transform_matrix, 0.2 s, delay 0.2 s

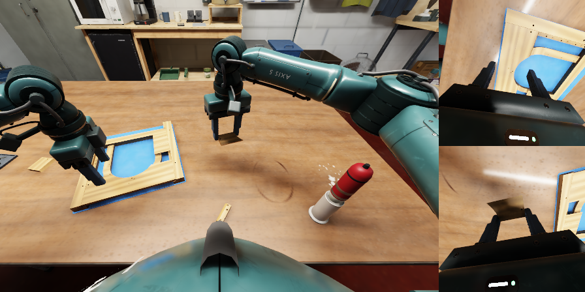R 484 -20 121, 0 1 -100, -33 94 1, 53. L 367 297 102, 1 1 -100, 94 34 1, 68. Base. Head 0 44. Camera 112 -1 428, 72 0 -69, 0 -100 0
right matrix: -0.943 -0.332 -0.005 0.484 -0.332 0.943 0.007 -0.020 0.002 0.008 -1.000 0.121; gripper: 0.053
left matrix: -0.336 0.942 0.009 0.367 0.942 0.336 0.009 0.297 0.005 0.011 -1.000 0.102; gripper: 0.068
base: 0.000 0.000 0.000
head: 0.001 0.767

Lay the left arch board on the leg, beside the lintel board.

right matrix: -0.943 -0.332 -0.004 0.484 -0.332 0.943 0.005 -0.019 0.002 0.006 -1.000 0.121; gripper: 0.050
left matrix: -0.336 0.942 0.009 0.367 0.942 0.336 0.007 0.298 0.004 0.011 -1.000 0.102
base: -0.006 0.050 0.000
